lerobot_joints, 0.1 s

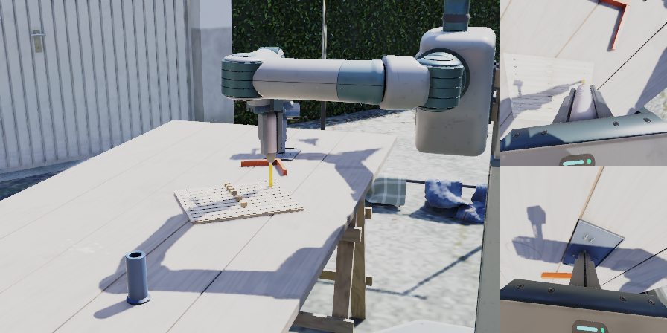R joints 56 49 -50 73 96 -96 -88, 628 -358 20, -15 48 -86, -95 -30 0, 2. L joints 92 19 -91 106 -88 88 48, 541 10 126, 0 -1 -100, -62 -78 1, 35. Torso joints 621. Base. Camera -41 1696 618, 34 -89 -29, -94 -35 -2
{"right_j1.pos": 56.2, "right_j2.pos": 48.5, "right_j3.pos": -49.9, "right_j4.pos": 73.5, "right_j5.pos": 95.7, "right_j6.pos": -95.9, "right_j7.pos": -88.2, "right_grip.pos": 1, "left_j1.pos": 92.4, "left_j2.pos": 18.9, "left_j3.pos": -91.4, "left_j4.pos": 105.7, "left_j5.pos": -88.1, "left_j6.pos": 88.4, "left_j7.pos": 48.3, "left_grip.pos": 27, "t1.pos": 620.7, "forward.pos": 0.0, "left.pos": 0.0, "turn_left.pos": 0.0}

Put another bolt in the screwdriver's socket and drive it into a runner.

{"right_j1.pos": 56.5, "right_j2.pos": 48.6, "right_j3.pos": -49.8, "right_j4.pos": 73.6, "right_j5.pos": 95.8, "right_j6.pos": -96.2, "right_j7.pos": -88.0, "right_grip.pos": 0, "left_j1.pos": 92.1, "left_j2.pos": 18.9, "left_j3.pos": -91.8, "left_j4.pos": 105.7, "left_j5.pos": -88.7, "left_j6.pos": 88.2, "left_j7.pos": 48.3, "left_grip.pos": 0, "t1.pos": 620.5, "forward.pos": 0.0, "left.pos": 0.0, "turn_left.pos": 0.0}
